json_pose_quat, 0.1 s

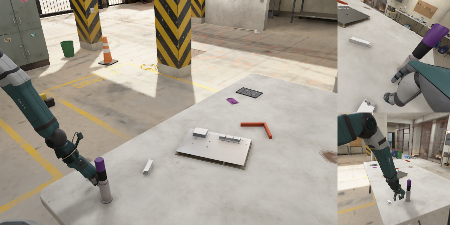R 261 -572 33, 28 12 -95, -12 -98 -16, 20, tips 15 23 124, 15 71 125, 7 44 74. Base. Camera -330 -1310 815, 75 46 -48, 51 -86 -4
{"arm": {"position": [0.261, -0.572, 0.033], "rotation": [0.071, -0.986, 0.073, -0.135], "gripper": 0.020, "thumb": [0.015, 0.023, 0.124], "index": [0.015, 0.071, 0.125], "middle": [0.007, 0.044, 0.074]}, "base": [0.000, 0.000, 0.000]}

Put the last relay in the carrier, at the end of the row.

{"arm": {"position": [0.264, -0.567, 0.035], "rotation": [0.066, -0.986, 0.069, -0.139], "middle": [0.006, 0.043, 0.074]}}
